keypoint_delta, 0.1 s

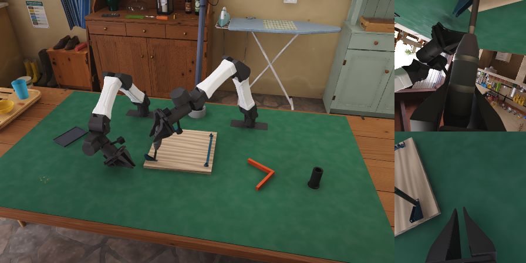R -278 865 966, 65 70 -30, -42 1 -91, 12. L -184 757 1021, -81 36 -46, 54 14 -83, 35. Camera 916, 0 58 82, 100 0 0

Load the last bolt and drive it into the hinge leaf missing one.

R500500500500500500500500500 L500500500495499508505501492
